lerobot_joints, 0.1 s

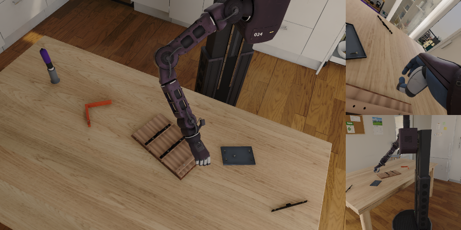R joints 30 68 -76 84 -22 -4 96, 439 -354 72, 15 4 -99, 95 26 15, 1, tips 14 29 91, 15 50 92, 5 36 62, -9 34 55, -18 33 50. Torso joints 792. Base. Camera 989 -736 1208, -57 24 -79, 32 95 6
{"j1.pos": 29.6, "j2.pos": 68.0, "j3.pos": -76.4, "j4.pos": 83.7, "j5.pos": -22.1, "j6.pos": -4.4, "j7.pos": 95.8, "grip.pos": 1, "thumb_x.pos": 14.3, "thumb_y.pos": 29.3, "thumb_z.pos": 90.8, "index_x.pos": 15.0, "index_y.pos": 49.9, "index_z.pos": 92.0, "middle_x.pos": 4.9, "middle_y.pos": 36.3, "middle_z.pos": 62.0, "ring_x.pos": -8.8, "ring_y.pos": 34.3, "ring_z.pos": 55.3, "little_x.pos": -17.6, "little_y.pos": 33.2, "little_z.pos": 50.1, "t1.pos": 792.2, "forward.pos": 0.0, "left.pos": 0.0, "turn_left.pos": 0.0}

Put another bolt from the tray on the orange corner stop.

{"j1.pos": 29.1, "j2.pos": 68.1, "j3.pos": -75.8, "j4.pos": 83.5, "j5.pos": -22.3, "j6.pos": -4.1, "j7.pos": 95.9, "grip.pos": 2, "thumb_x.pos": 14.7, "thumb_y.pos": 29.2, "thumb_z.pos": 90.4, "index_x.pos": 14.8, "index_y.pos": 49.8, "index_z.pos": 92.0, "middle_x.pos": 4.7, "middle_y.pos": 36.4, "middle_z.pos": 62.3, "ring_x.pos": -8.8, "ring_y.pos": 34.3, "ring_z.pos": 55.3, "little_x.pos": -17.3, "little_y.pos": 33.2, "little_z.pos": 50.3, "t1.pos": 792.2, "forward.pos": 23.7, "left.pos": 43.5, "turn_left.pos": 2.1}
